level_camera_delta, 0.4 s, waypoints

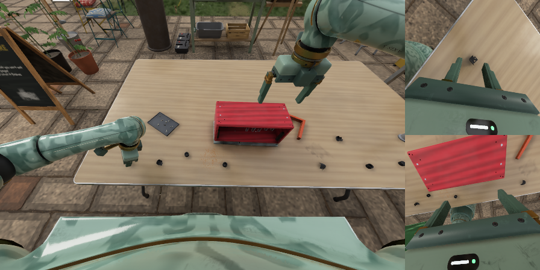R 242 291 322, 0 100 0, 100 0 0, 110. L -317 530 226, -44 89 -8, -42 -12 90, 47. Base. Head 0 57. Camera 584, 0 84 54, 100 0 0

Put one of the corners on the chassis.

R500500500 L506510498486556529495 B500500500
